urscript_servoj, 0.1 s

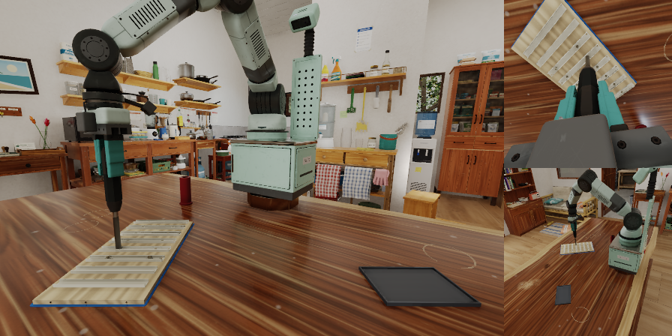R joints -15 48 -34 94 34 49 -34, 520 -98 188, 0 0 -100, 2 -100 0, 28. Camera 739 405 270, -82 -55 -16, -56 83 1
servoj([-0.2689, 0.8365, -0.5970, 1.6415, 0.5922, 0.8516, -0.5991])
rq_move(178)

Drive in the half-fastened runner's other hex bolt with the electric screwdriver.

servoj([-0.2663, 0.8401, -0.5925, 1.6445, 0.5961, 0.8426, -0.6020])
rq_move(255)
